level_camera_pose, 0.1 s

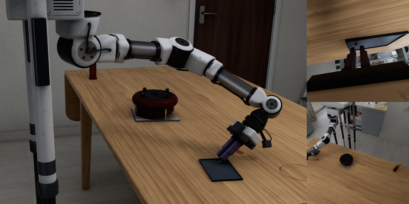R 240 559 1267, -69 67 -26, 36 0 -93, 12. Base. Camera 1347, 1 29 96, 100 -3 0
R560640567431567474536500407012 B500500500

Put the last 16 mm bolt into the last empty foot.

R560641567
